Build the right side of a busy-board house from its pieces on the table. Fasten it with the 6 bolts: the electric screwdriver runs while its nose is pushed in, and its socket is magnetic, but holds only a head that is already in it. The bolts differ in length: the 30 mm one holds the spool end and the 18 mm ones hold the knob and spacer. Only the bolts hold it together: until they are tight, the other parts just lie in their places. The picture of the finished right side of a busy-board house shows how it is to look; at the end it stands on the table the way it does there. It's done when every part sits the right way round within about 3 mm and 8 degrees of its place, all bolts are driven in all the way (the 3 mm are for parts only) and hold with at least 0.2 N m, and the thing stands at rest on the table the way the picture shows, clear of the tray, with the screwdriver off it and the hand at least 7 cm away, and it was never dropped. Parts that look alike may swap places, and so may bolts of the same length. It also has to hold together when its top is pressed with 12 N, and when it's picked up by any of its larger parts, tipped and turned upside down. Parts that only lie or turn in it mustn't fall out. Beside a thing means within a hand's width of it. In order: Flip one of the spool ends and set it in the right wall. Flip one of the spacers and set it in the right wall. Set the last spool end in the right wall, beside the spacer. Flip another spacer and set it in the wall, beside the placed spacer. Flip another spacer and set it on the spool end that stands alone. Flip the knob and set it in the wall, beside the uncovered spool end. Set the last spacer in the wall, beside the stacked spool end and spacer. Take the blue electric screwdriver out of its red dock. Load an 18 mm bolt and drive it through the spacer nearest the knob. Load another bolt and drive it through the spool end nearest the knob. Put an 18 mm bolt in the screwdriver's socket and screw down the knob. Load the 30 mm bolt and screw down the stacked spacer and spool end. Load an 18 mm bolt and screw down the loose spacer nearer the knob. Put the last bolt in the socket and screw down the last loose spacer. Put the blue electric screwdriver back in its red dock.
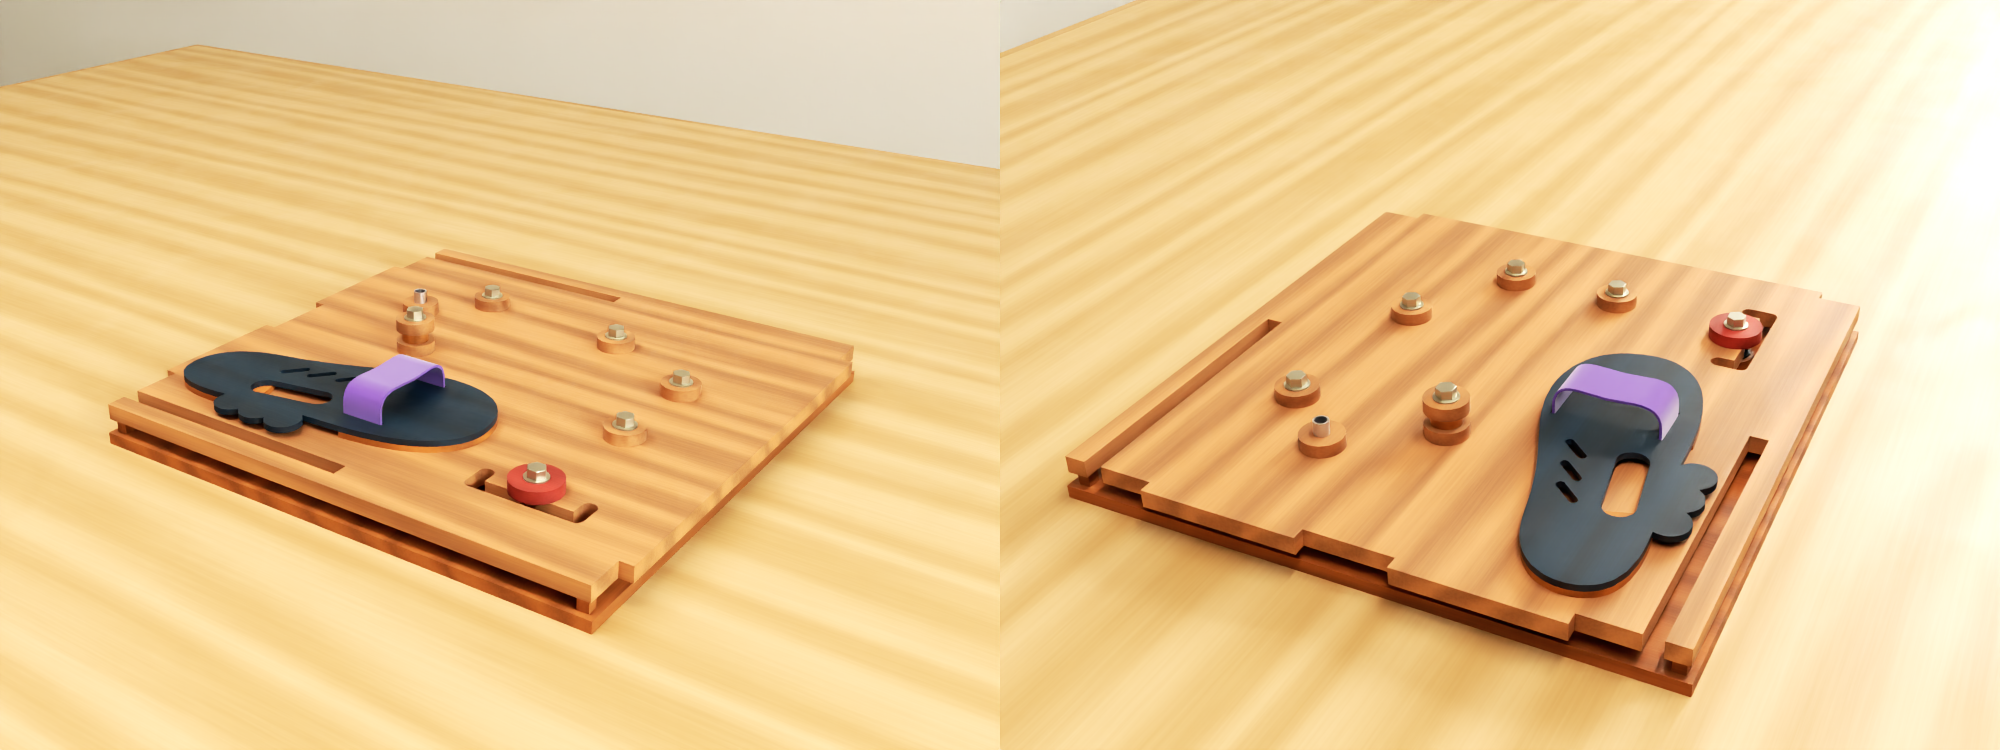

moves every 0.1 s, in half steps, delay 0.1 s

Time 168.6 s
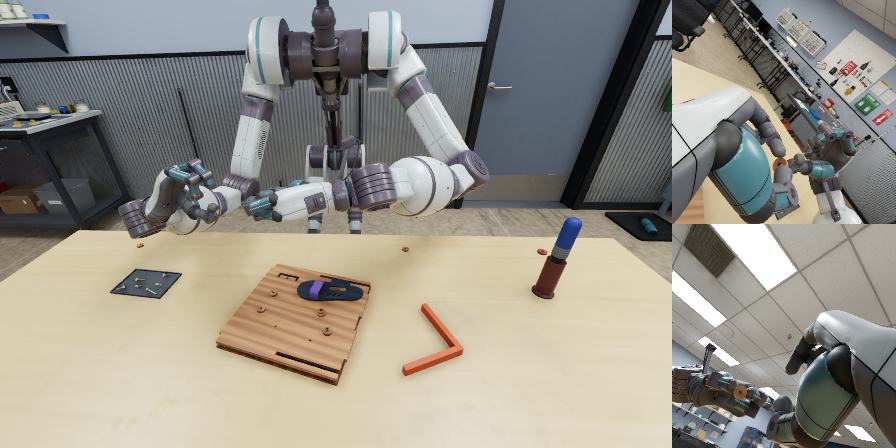C532 R434565385591508459508400497018t524531633i525585636m509554592e405619507 L451567385411515544545502589005t524461634i527427636m509445581e589592463

R525484486495500484500e512502493 L464474471516492521500
R531492486497500492500e500498494 L472482478511494515500
R523498490 L483490487507496510500
hold
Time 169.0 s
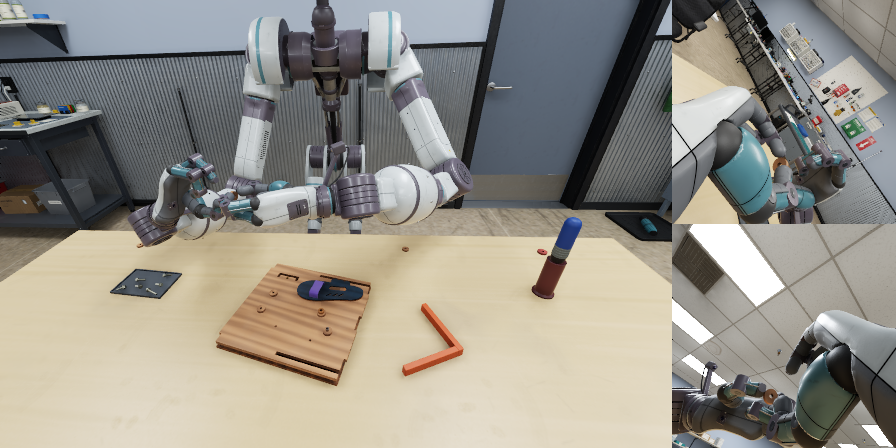C532 R440562382591500459500400500018t524531633i525585636m509554592e407619505 L445562380409500542542500591005t524461634i527427636m509445581e580595462

L500500500
hold
R500500500
hold
hold
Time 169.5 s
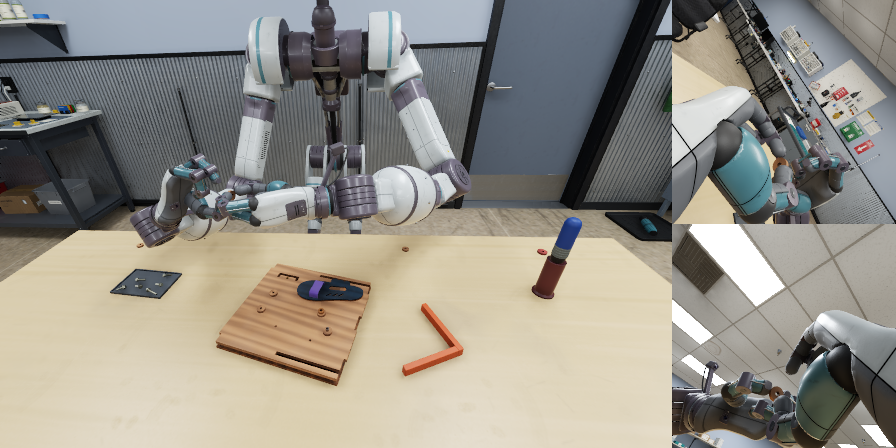C532 R440562382591500459500400500018t524531633i525585636m509554592e408619505 L444562380409500541541500591005t524461634i527427636m509445581e580595462

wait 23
Rt500501500i500499500
R506500498
R514500493t500503499i500497499m500500499
R519502491t500504499i501496499m500499496
R523502490
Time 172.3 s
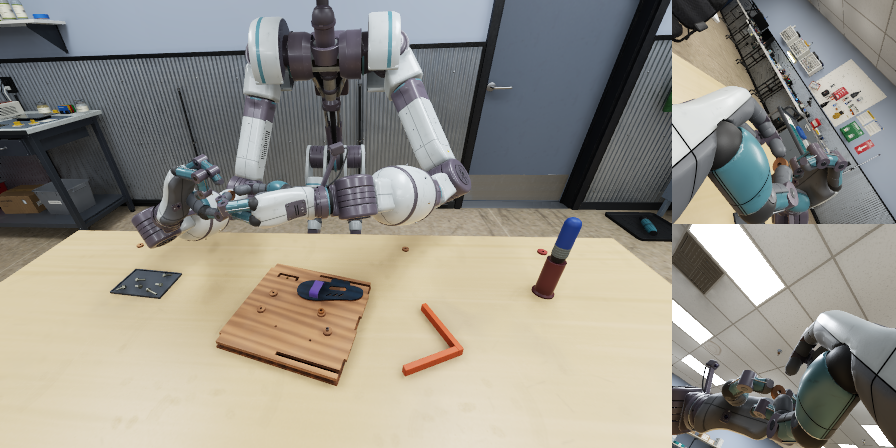C532 R442562381591500459500400500014t524534633i526582635m509554591e409619504 L444562380409500541541500591005t524461634i527427636m509445581e580595462

R520500493i500498499m500500496
R516498495t500499501i500502501m500501504
R510500497
R506502498
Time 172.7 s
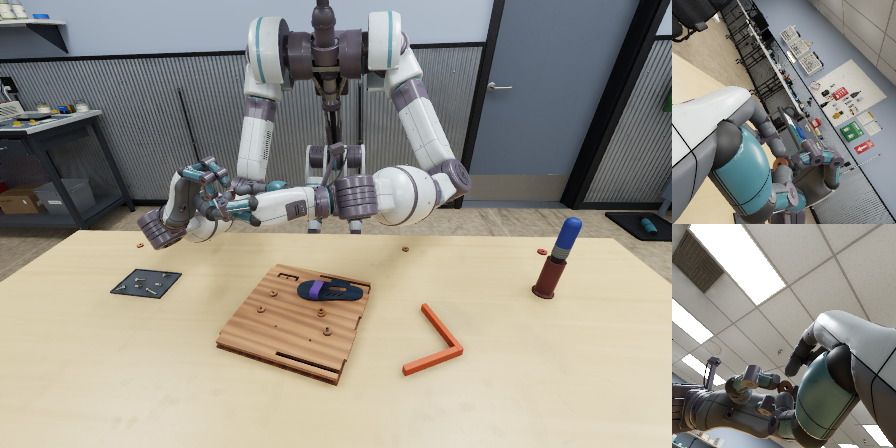C532 R446562380591500459500400500014t524534633i526583635m509554592e411619503 L445562380409500541541500591005t524461634i527427636m509445581e580595462

hold
R502500500
Rt500502500i500497500
Rt500502499i500498499m500500499
Rt500504499i500496499m500500496
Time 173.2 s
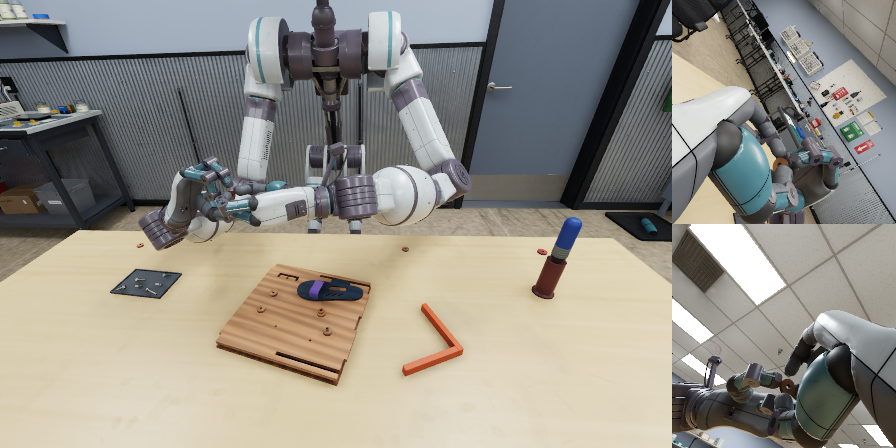C532 R446563379591500459500400500012t524535633i526581635m509554593e411619503 L445562380409500541541500591005t524461634i527427636m509445581e580595462

Ri500497499
Ri500498499m500500496
Rt500502499i500499499m500500496
Ri500499500m500500496
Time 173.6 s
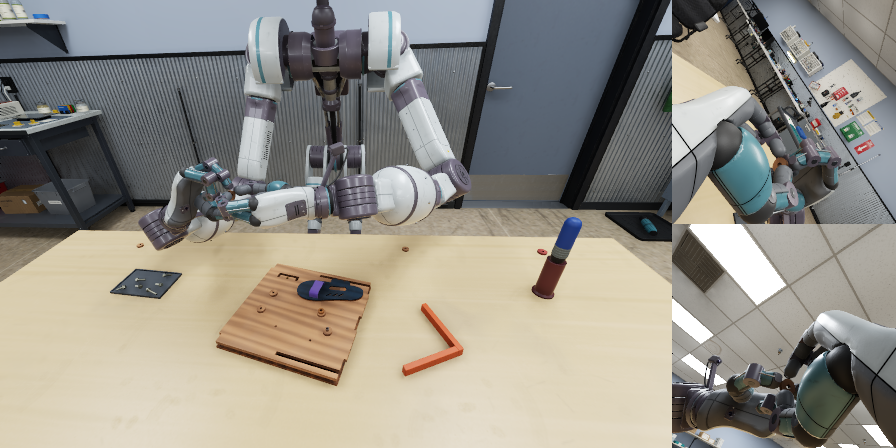C532 R446563379591500459500400500007t524538632i526578634m509554587e411619503 L444562380409500541541500591005t524461634i527427636m509445581e580595462

Rt500501500i500499500m500500496
Rt500501500i500498500m500500496
Rt500502500m500500497
Ri500498500m500501497
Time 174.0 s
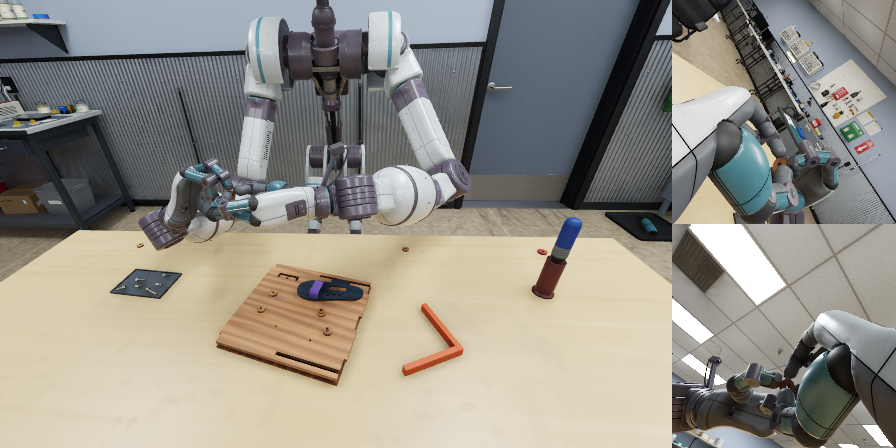C532 R446563379591500459500400500005t524540632i527576634m509554582e411619503 L445562380409500541541500591005t524461634i527427636m509445581e580595462

Rt500502500
Rt500502500
Ri500498500
Rt500503500
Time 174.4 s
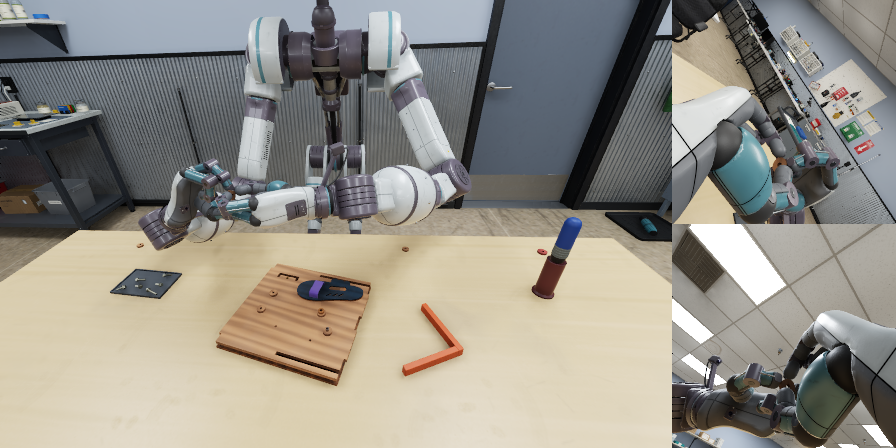C532 R446563379591500459500400500004t524541633i527576635m509555580e411619503 L445562380409500541541500591005t524461633i527427636m509445581e580595462

Rt500503499
Ri500498499 Lt500497499
Rt500503499i500497499
Lt500499499i500502499
Lt500501500i500499500
hold
Lt500501500
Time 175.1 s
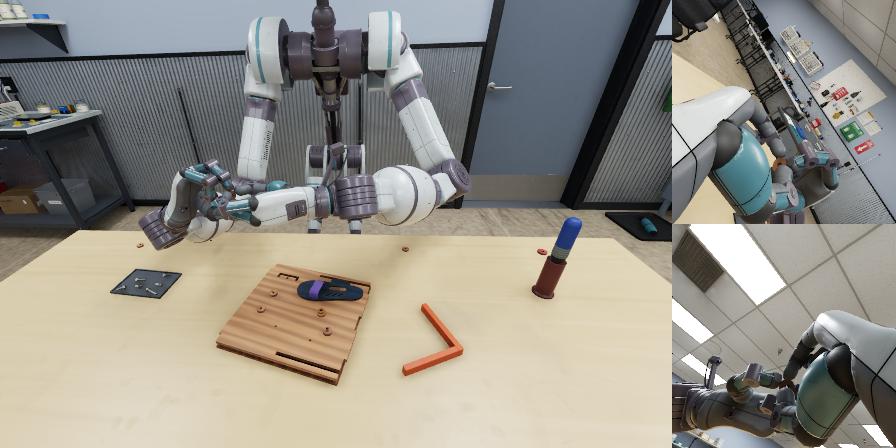C532 R446563379591500459500400500004t524541633i527575635m509555580e411619503 L445562380409500541541500591006t524461633i527426636m509445581e580595462

Lt500502500i500498500
Lt500503500i500497500
Lt500505500i499493500m500500502
Rt500504499 Lt500506500i499492500m500501506
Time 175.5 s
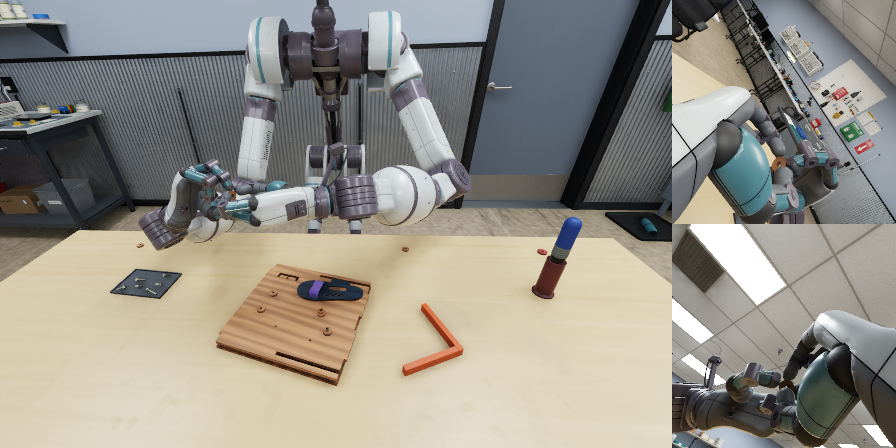C532 R446563379591500459500400500004t524541633i527575635m509555580e411619503 L444562380409500541541500591010t524464633i527423636m509445581e580595462

Lt500503500m500500507
Lm500500507
Lm500500506
hold
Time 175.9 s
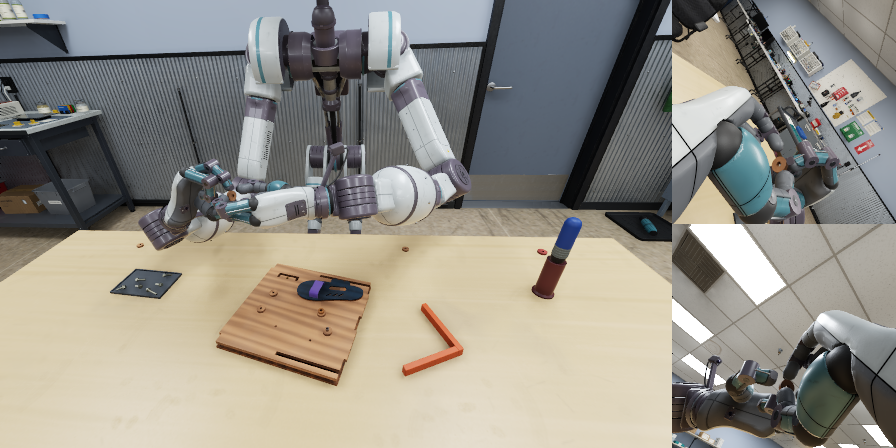C532 R446563379591500459500400500004t524541633i527575635m509555580e411619503 L444562380409500541541500591017t524468633i526416636m509446590e580595462

hold
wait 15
Rt501503499
R498500500
R486500505 L514500493
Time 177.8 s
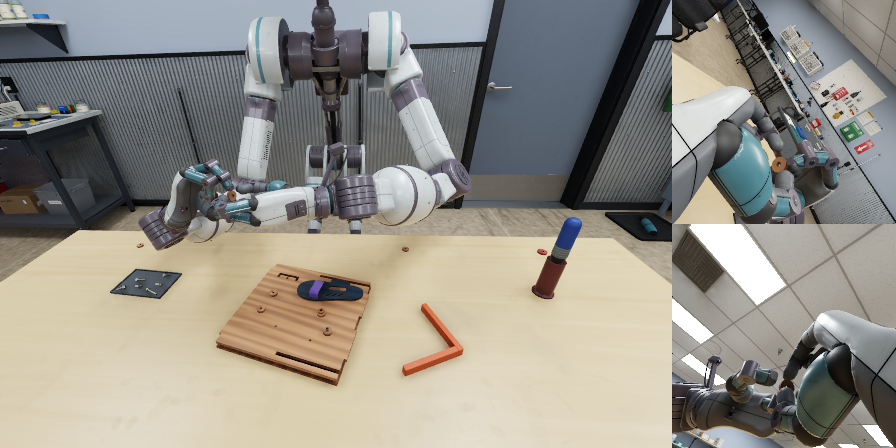C532 R446563379591500459500400500004t524541633i527575635m509555580e411619503 L445562380409500541541500591017t524468633i526416636m509446592e580595462

R471502512500500502500 L533500486
R474512506505500512500 L557504488496502496500
R490526495510498523500e442484504 L574512497491504489500
R505532486512498529500t500504498 L581522514487504481500
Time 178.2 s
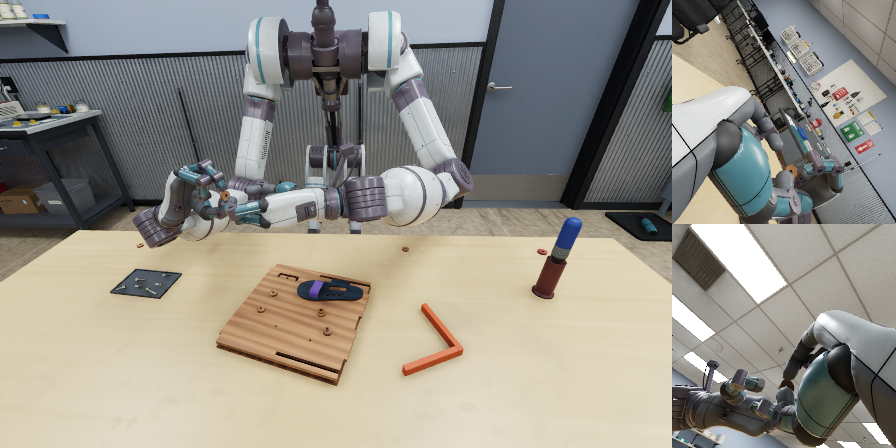C532 R442565380591507459506400497004t524541633i527575635m509555580e404618504 L453563378409503542542501591017t524468633i526416636m509446592e586594464

R513536481512498533500 L581530532482506475500
R517536481512498533500 L575538545480510471500
R519534481512498533500 L569538545478510472500e578464522
R519538481515500535500 L567540545478510472500
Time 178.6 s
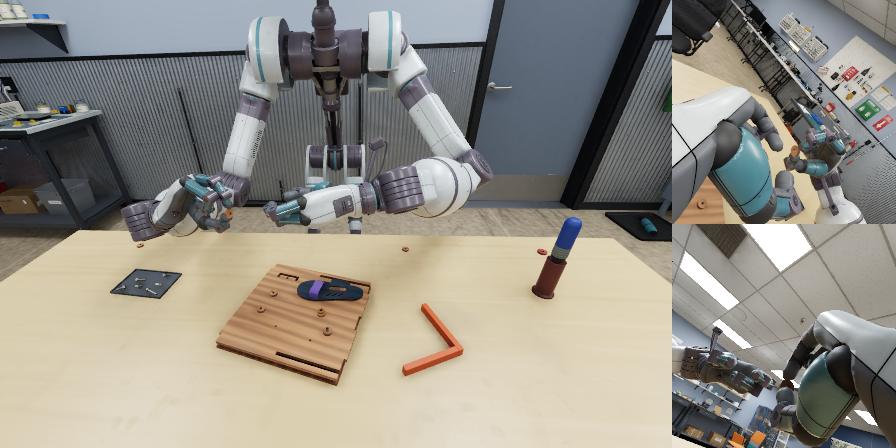C532 R445574377587532462530405489004t524541633i527576635m509555580e392613502 L471571385414526544546505589017t524468633i526416636m509446592e604588470

R517538481515500535500e443466482 L571538543478510470500
R517538481513498535500 L571538543478510470500
R519540481513498535500 L571538545480510471500
R521540478512500533500 L573540545480510471500
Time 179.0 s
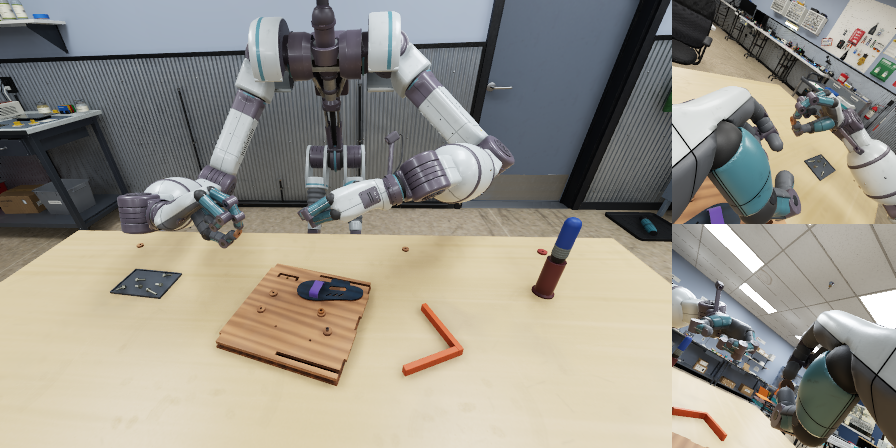C532 R448584373576557468553418480004t524541633i526576635m509555580e382605497 L486581395425551542553508584017t524468633i526416636m509446592e619580477

R521538478512500533500 L573540543478510470500
R521538478515498535500 L573540545480508469500
R521538478515498535500 L574540547480508471500
R521540478512500533500 L570540547480510471500
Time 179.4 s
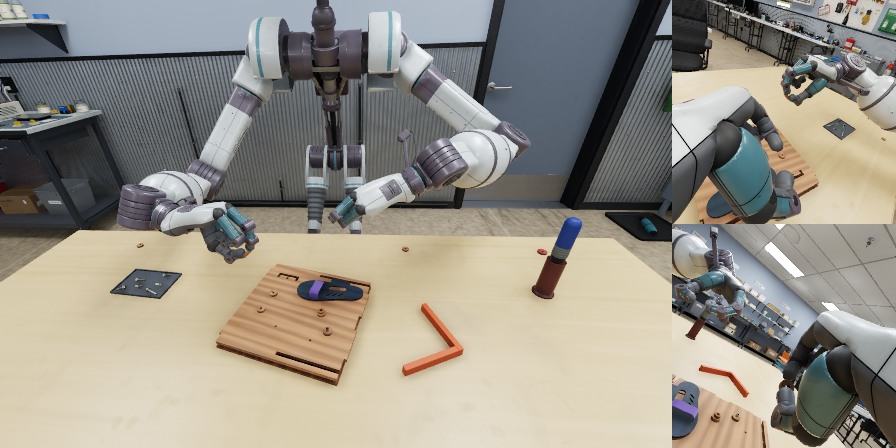C532 R452593368559577476572436473004t524541633i526576635m509555580e377597488 L503590404441572536559509580017t524468633i526416636m509446592e633571487

R521540478512500533500 L568540547480510469500
R521540478513498535500 L568540547480510469500e553442544
R522540478513498535500 L568542549480508471500
R522540478512498533500 L568542549478508472500
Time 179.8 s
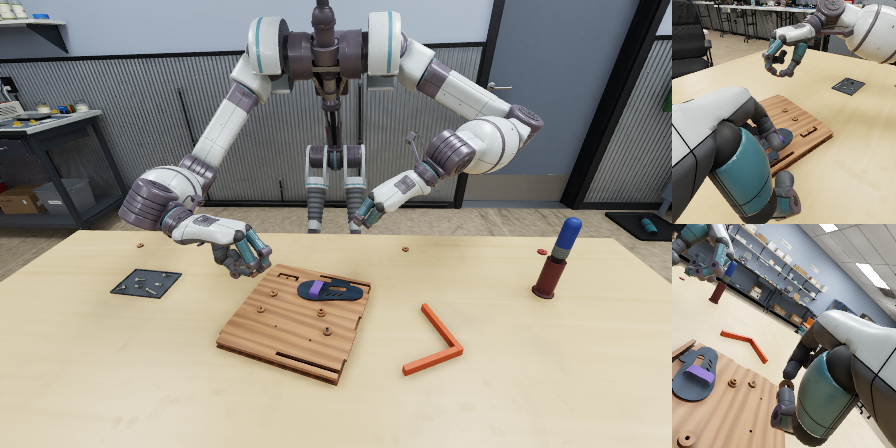C532 R456603364538591485586459469004t524541633i526576635m509555580e377589478 L519600414460588526566508574017t524468633i526416636m509446592e644559497

R522542478512498533500 L566544549480508471500
R520540476513498535500 L566542547480508471500
R520544476513500535500 L566544549480510469500
R519550479510500529500 L566546549480510471500
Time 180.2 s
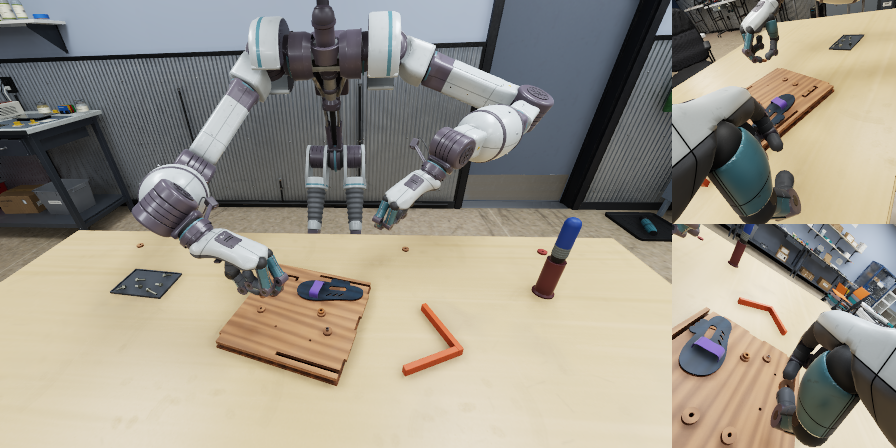C532 R459613359514599495593485468004t524541633i526576635m509555580e383583466 L535610424482597513572504569017t524468633i526416636m509446592e653546508

R517558485508500524500 L563550546480508473500
R509554491505500516500 L546566533486504479500
R504542498 L523580518493502488500
R500524500e498504502 L508570505
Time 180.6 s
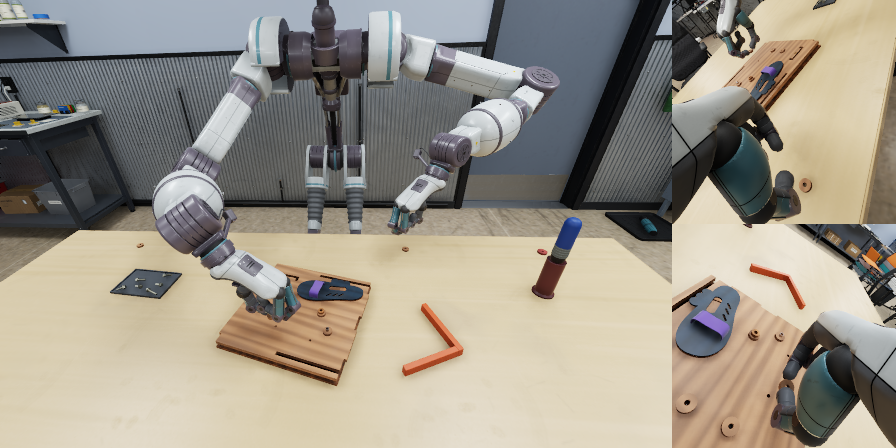C532 R461625357499600500594501467004t524541633i527576635m509555580e389582462 L547624432499600501575500566017t524468633i526416636m509446592e656542515

R500510500 L502550500
L498526500
hold
L500500500
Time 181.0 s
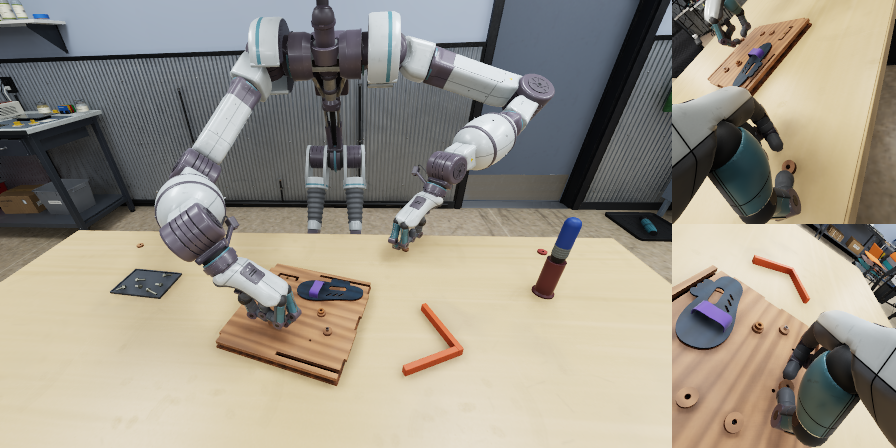C532 R461627356499600500594501467004t524541633i526576635m509555580e389582462 L548633433500600501576499565017t524468633i526416636m509446592e655545515

hold
L500500500
hold
hold
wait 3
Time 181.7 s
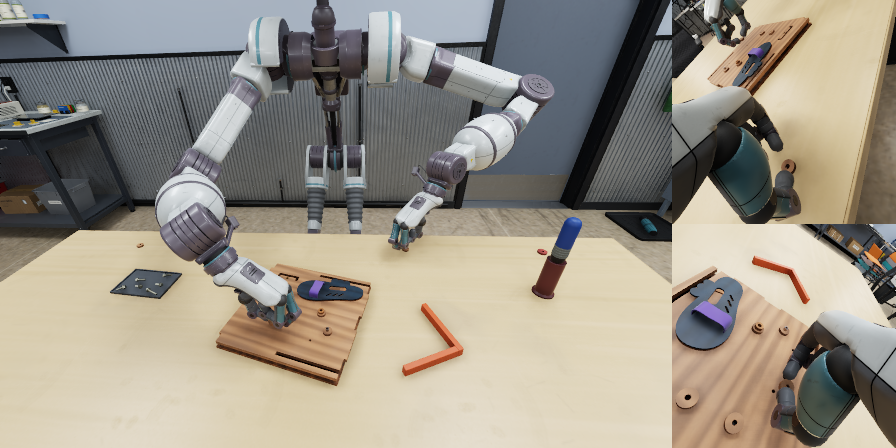C532 R461627356499600500594501467004t524541633i527576635m509555580e389582462 L548633433500600501576499566017t524468633i526416636m509446592e655545515

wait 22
Rt501504499
R500502502
R500506504
R500510506
R502510506
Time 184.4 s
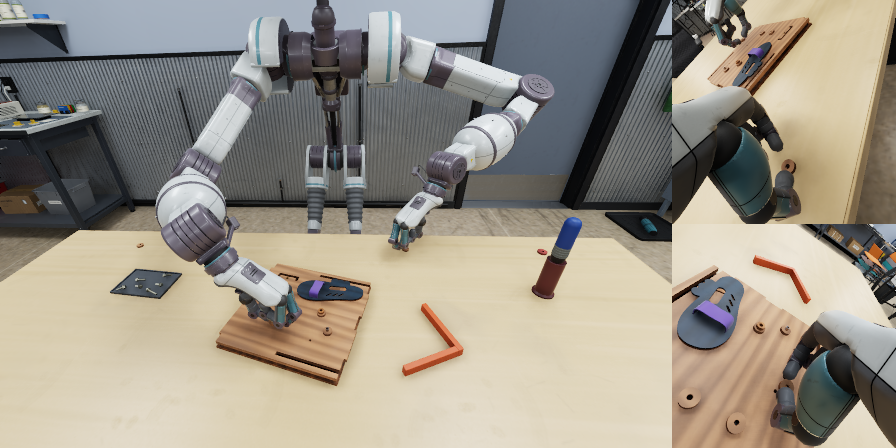C532 R461628357499600500594501467003t525542634i526576635m509555580e388583463 L548633433500600501576499566017t524468633i526416636m509446592e655545515

R502510506
R500512504
R500512504
R500510502
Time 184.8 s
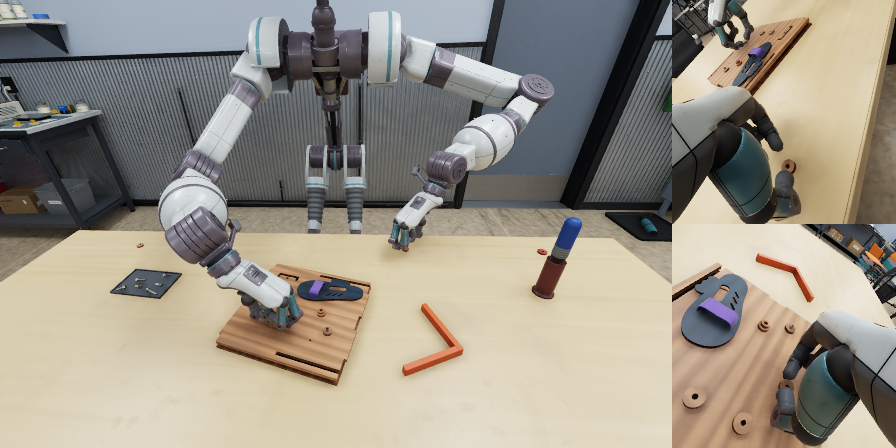C532 R462630358499600500594501467003t525542634i526576635m509555580e388584464 L548633433500600501576499566017t524468633i526416636m509446592e655545515

R500508500
R500506498
R502504500
R500504500
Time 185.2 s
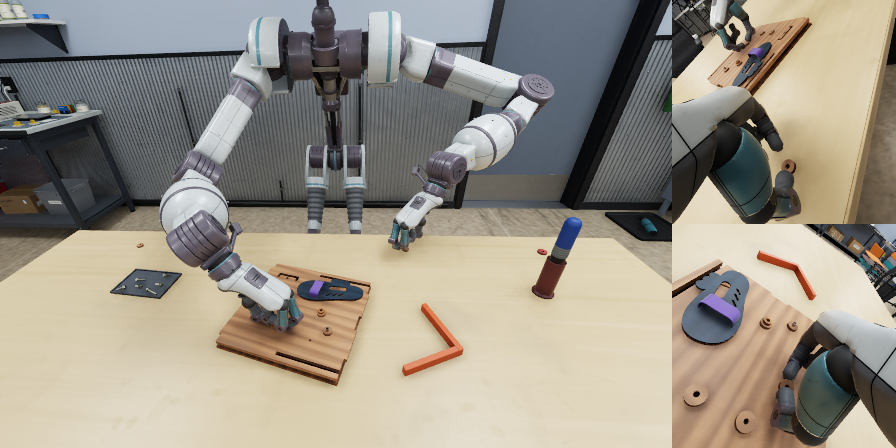C532 R462632358499600500594501467003t525542634i526576635m509555580e389584464 L548633433500600501576499566017t524468633i526416636m509446592e655545515

R500504500
R500500500
hold
hold
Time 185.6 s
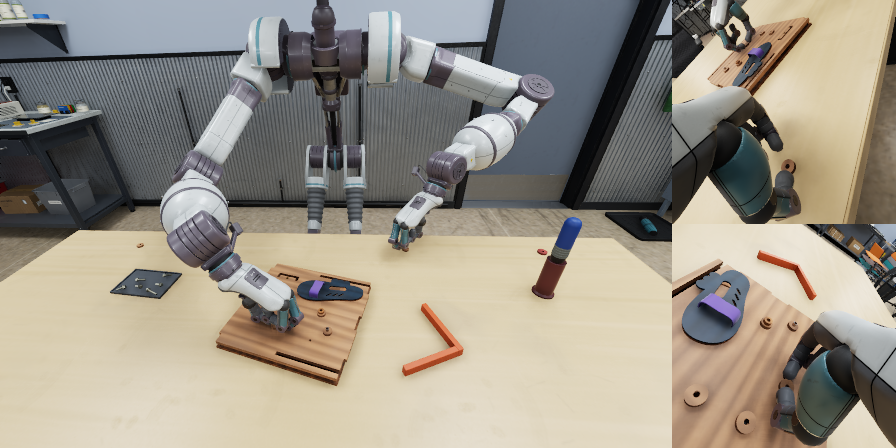C532 R462632358499600500594501467003t525542634i526576635m509555580e389584464 L548633433500600501576499566017t524468633i526416636m509446592e655545515

Rt500503498
hold
hold
hold
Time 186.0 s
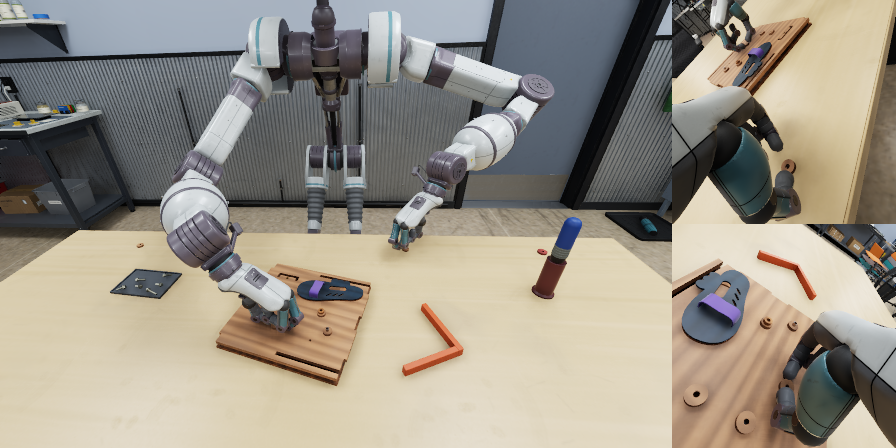C532 R462632358499600500594501467003t524542633i526576635m509555580e389584464 L548633433500600501576499566017t524468633i526416636m509446592e655545515

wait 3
Rt500501500i500499500
Rt500499500i500501500
hold
Rt500499500i500501500
Rt500496500i500504500m500499505
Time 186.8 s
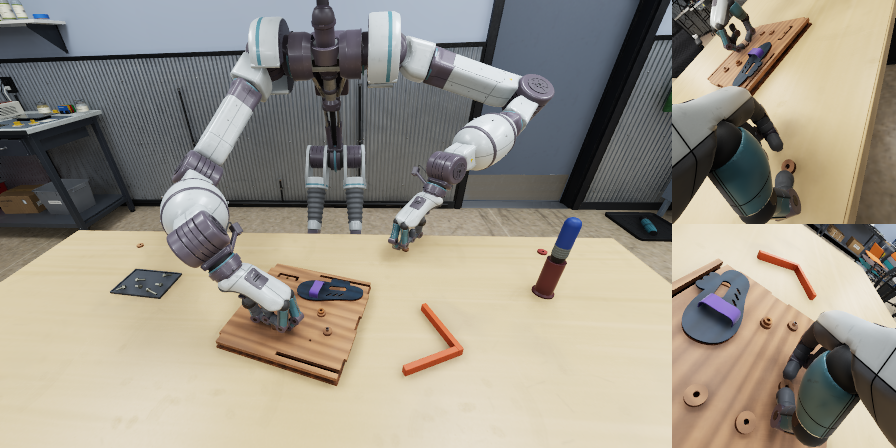C532 R462632358499600500594501467005t524541633i526576635m509555580e389584464 L548633433500600501576499566017t524468633i526416636m509446592e655545515

Rt500493500i499506500m500500507
Rm500500508
Rm500500507
hold
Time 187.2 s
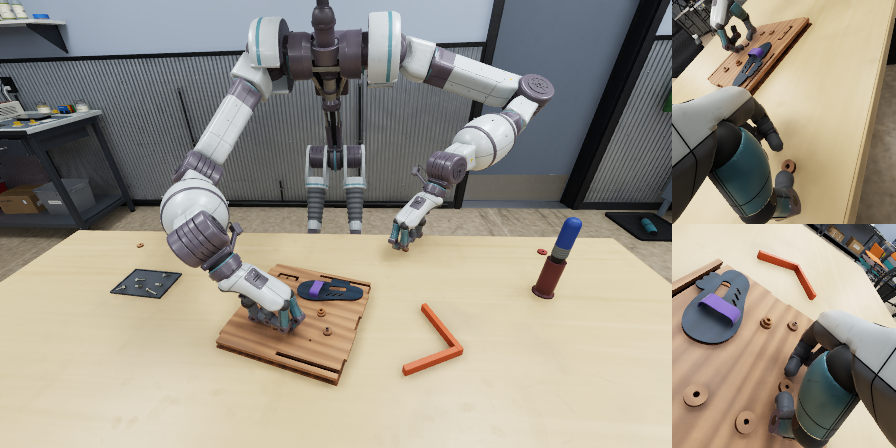C532 R462632358499600500594501467014t524535633i526582635m509555589e389584464 L548633433500600501576499566017t524468633i526416636m509446592e655545515

Rm500500503
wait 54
Lt500498500i500502500
L498506502i500502499
L498510502t500496499i500504498m500500497
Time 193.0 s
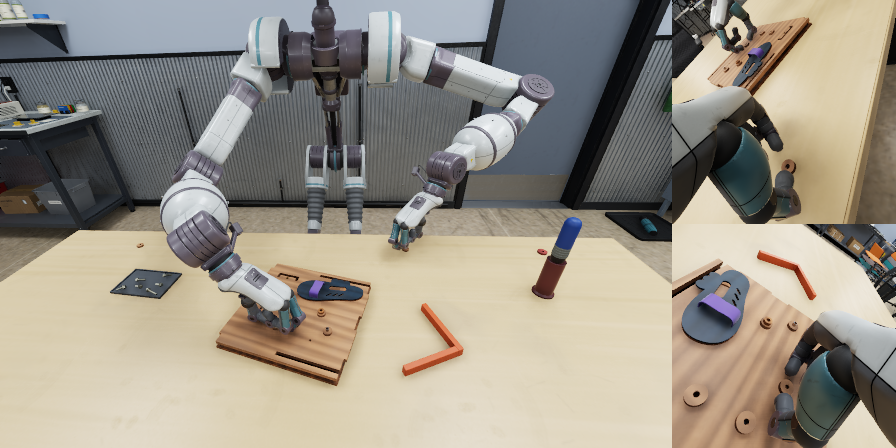C532 R462632358499600500594501467014t524534633i526583635m509555593e389584464 L548633433500600501576499566015t524467633i526417636m509446592e655546515

L496510502m500501496
L496510502m500500496
L498512502t500501501i500498501m500500503
L500510500
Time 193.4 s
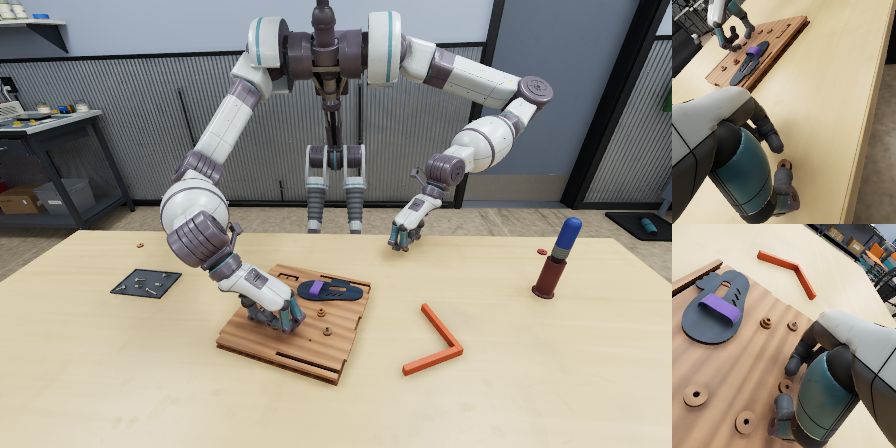C532 R462632358499600500594501467014t524534633i526583635m509555593e389584464 L547635433500600501576499566010t524464632i526420634m509446588e654547515

L500508500
L500506500
L500504500
L500502500
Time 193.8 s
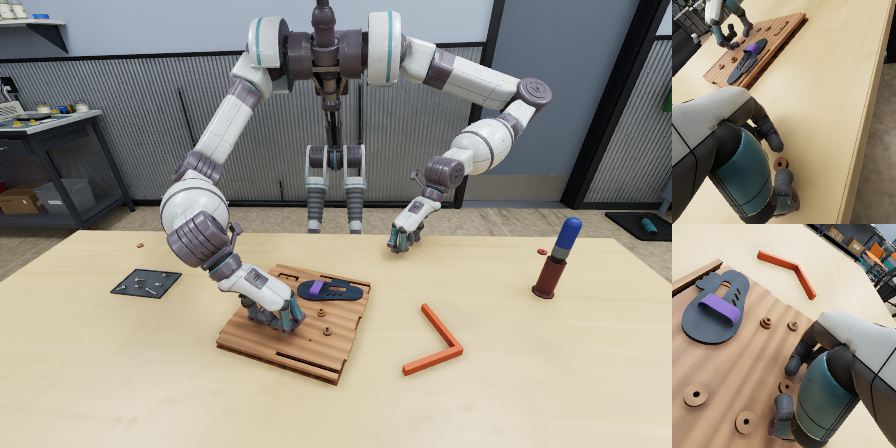C532 R462632358499600500594501467014t524534633i526583635m509555593e389584464 L547637433500600501576499566013t524465634i526418635m509446593e654548515

L500504500
hold
L500504500
L500504500
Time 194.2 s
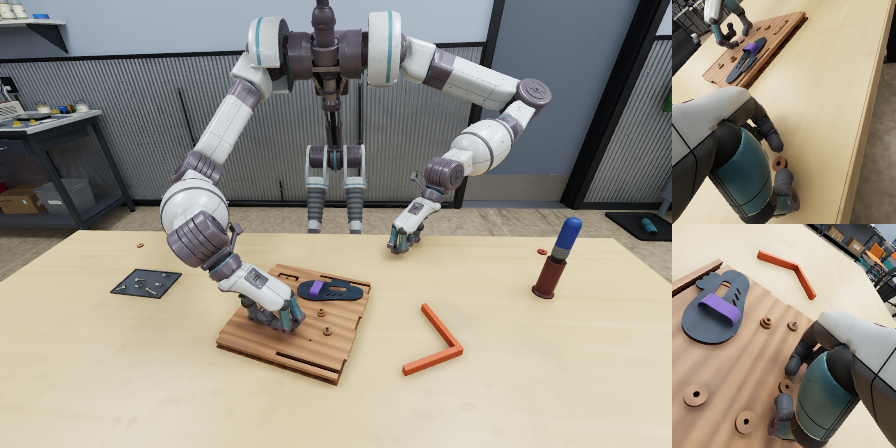C532 R462632358499600500594501467014t524534633i526583635m509555593e389584464 L547637433500600501576499566013t524465634i526418635m509446593e654549515

L500506500
L500500500i499500501
hold
hold
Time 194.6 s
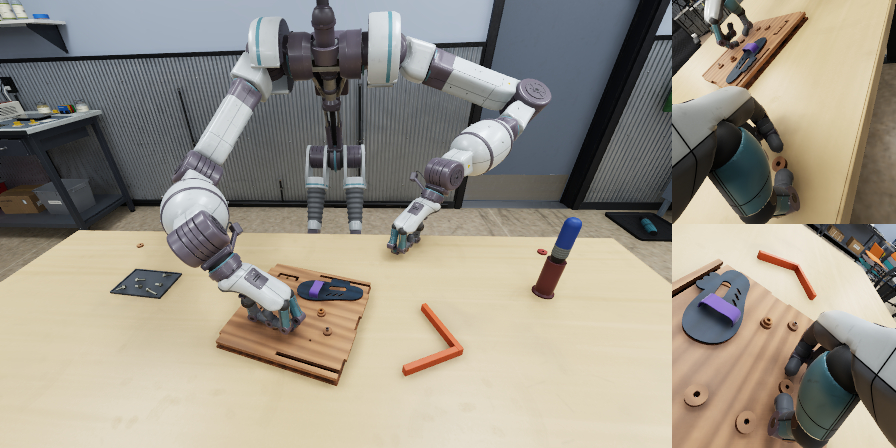C532 R462632358499600500594501467014t524534633i526583635m509555593e389584464 L547637433500600501576500566013t524465634i526419635m509446593e654549515

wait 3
Lt500499500
Lt500496500i500504501
Lt500495500
L502502502i501505500
L502502502i501505500
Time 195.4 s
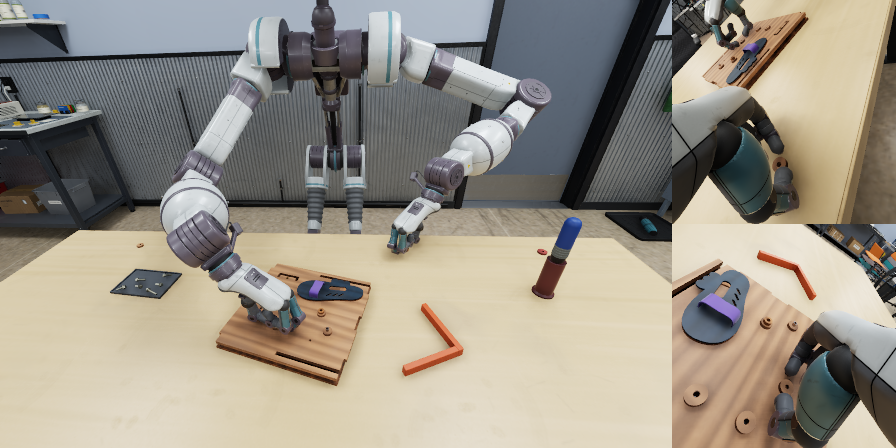C532 R462632358499600500594501467014t524534633i526583635m509555593e389584464 L547637433500600501576500566007t524461634i526422636m509446593e654549515

Li501505500
Lt500498500i501505500
Lt500501499i500501499
Lt500498498i500502498m500500498
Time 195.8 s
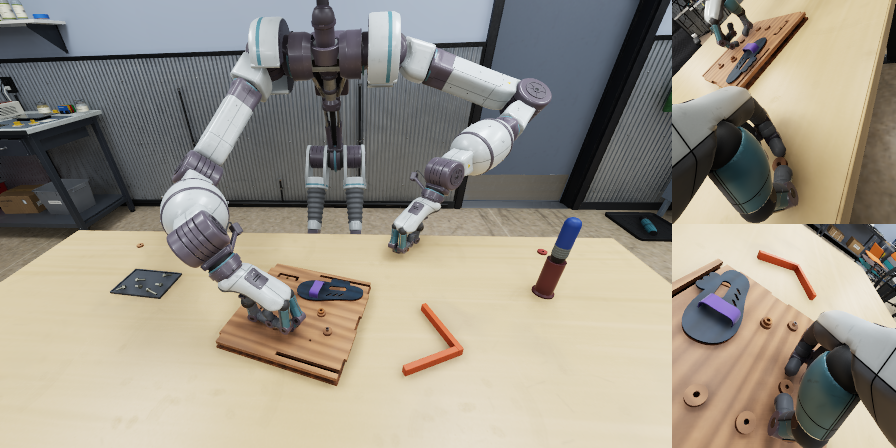C532 R462632358499600500594501467014t524534633i526583635m509555593e389584464 L547637433500600501576500566004t524461634i527426636m509446593e654548515

Li500502498m500501496
Lt500496499i500503499
Lm500500496
Lm500500496
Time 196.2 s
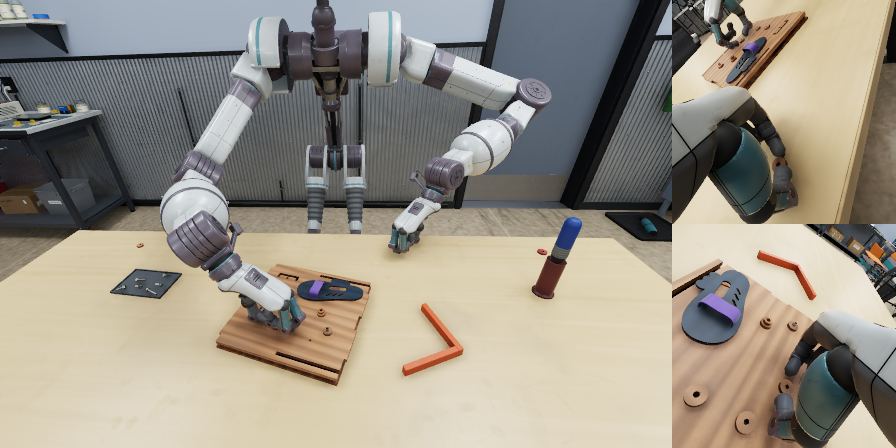C532 R462632358499600500594501467014t524534633i526583635m509555593e389584464 L547638433500600501576499566004t524461633i527426635m509447589e654548515

Lm500500496
Lm500500496
Lm500500497
Lm500499497
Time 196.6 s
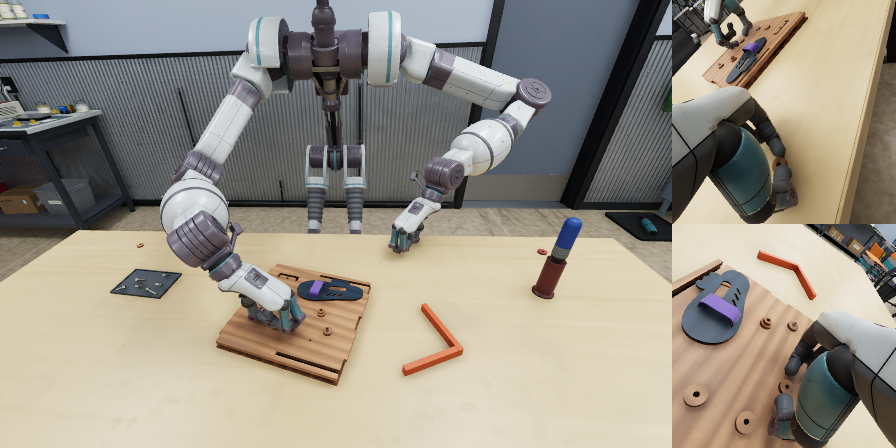C532 R462632358499600500594501467014t524534633i526583635m509555593e389584464 L547637433500600501576499566004t524461633i527426635m509446583e654548515

hold
Lm500499498
Lm500499499
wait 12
Li501504499
hold
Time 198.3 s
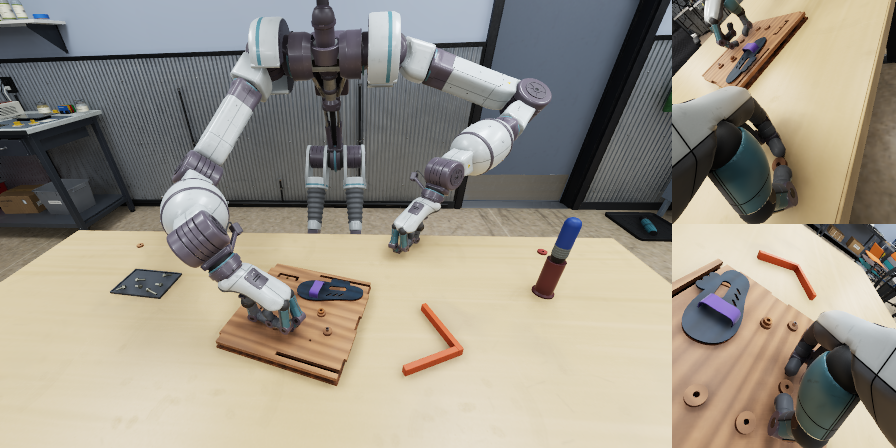C532 R462632358499600500594501467014t524534633i526583635m509555593e389584464 L547637433500600501576499566005t524461633i527426635m509445580e654548515

hold
hold
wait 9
Lt501496498
hold
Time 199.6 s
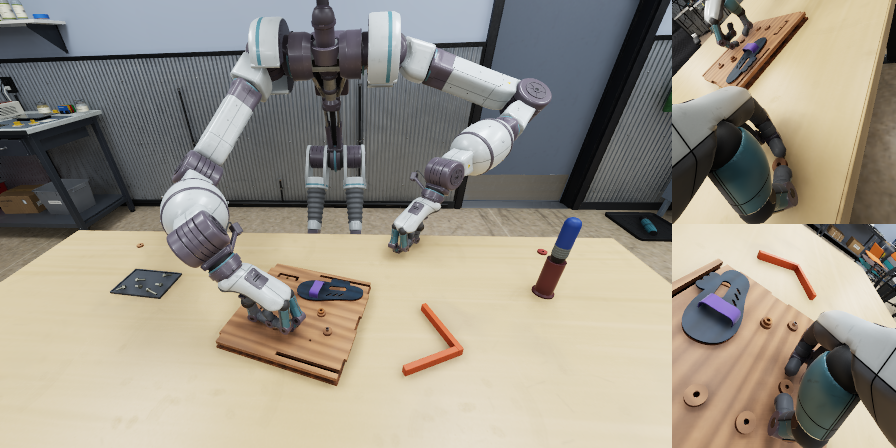C532 R462632358499600500594501467014t524534633i526583635m509555593e389584464 L547637433500600501576499566005t524461633i527426636m509445580e654548515

hold
hold
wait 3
Lt501497499
R500494500 L500494500
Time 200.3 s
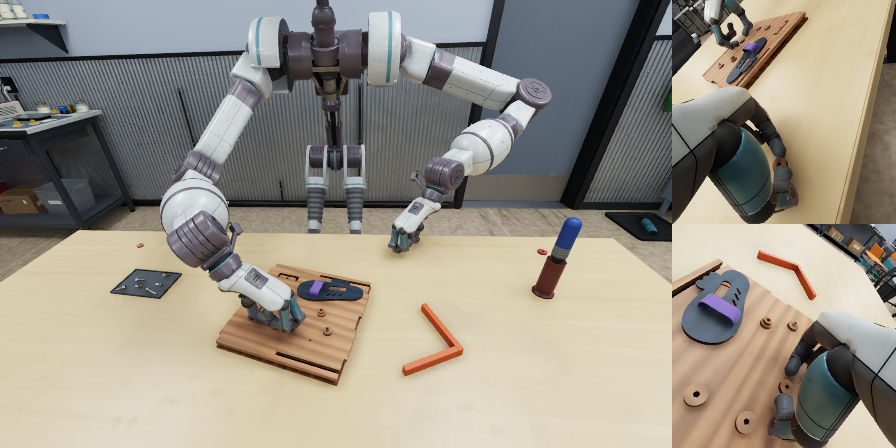C532 R462632358499600500594501467014t524534633i526583635m509555593e389584464 L547637433500600501576499566005t524461633i527426636m509445580e654548515

R500476500 L500478500
R498452500500500498500t500497500i500503500 L500454500t500496499
R496430502500500494500 L498430500
R496420506497498488500 L492416495502498504500i500503498
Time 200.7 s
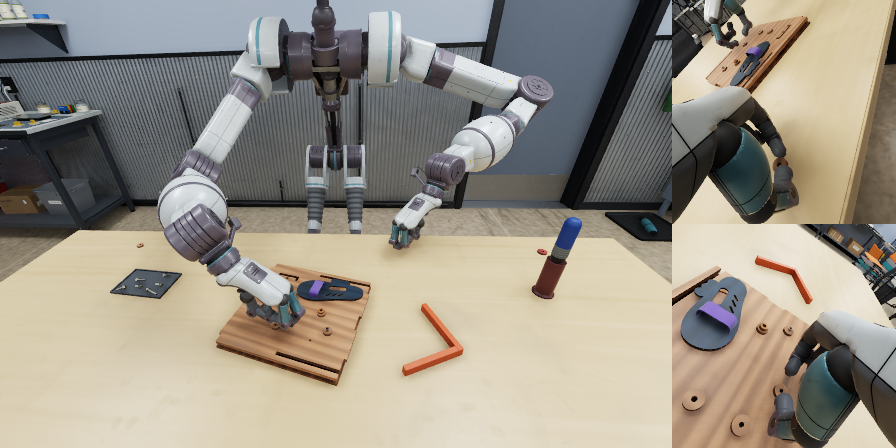C532 R462624358500600500594500467016t524532633i526584635m509555593e387582463 L547630433500600501576500566005t525461634i527427636m509445580e655543515

R495426508496496476500 L479414481507494514500
R493438511494496468500 L470422468511492519500
R493446511494496466500 L461434459514490525500
R495450508493496464500 L457446453514488529500
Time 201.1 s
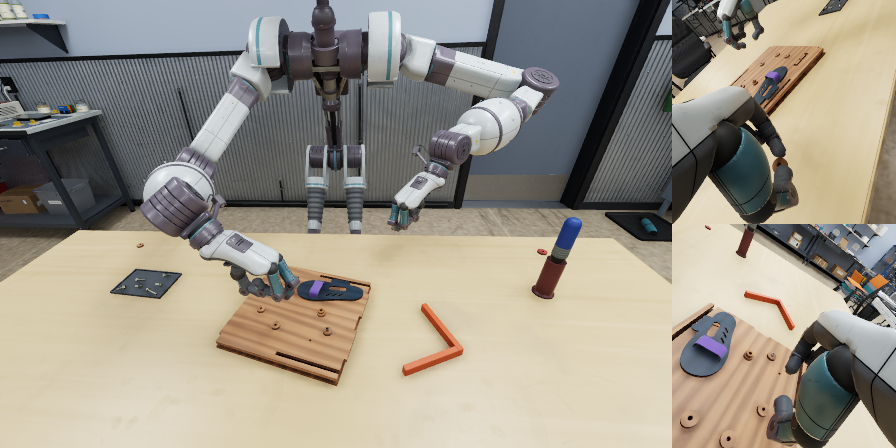C532 R461609360518598495594481470018t524531633i526585635m509555593e382584467 L541612429489599506572504569005t525461634i527426635m509445580e655542511

R499448510493494464500 L455454453514488531500
R499450512493494464500 L455456455514488529500
R497450512495496464500 L455454457514486529500
R497452512495496464500 L455454457514486529500
